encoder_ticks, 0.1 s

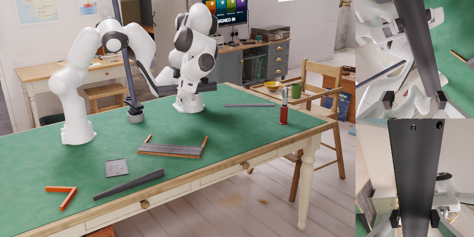R joints 42 37 35 116 -119 112 -134, 427 155 272, 96 -14 25, -23 12 97, 46. L joints 18 33 12 76 22 128 97, 468 47 346, -89 9 -46, 38 -44 -81, 64. Camera 1823 -745 797, -81 45 -38, 51 86 -5
2525,2464,2452,3368,694,3328,521,46,2255,2427,2189,2916,2293,3506,3152,64

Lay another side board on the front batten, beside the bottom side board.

2553,2473,2424,3402,676,3388,406,43,2258,2402,2191,2995,2304,3465,3139,64
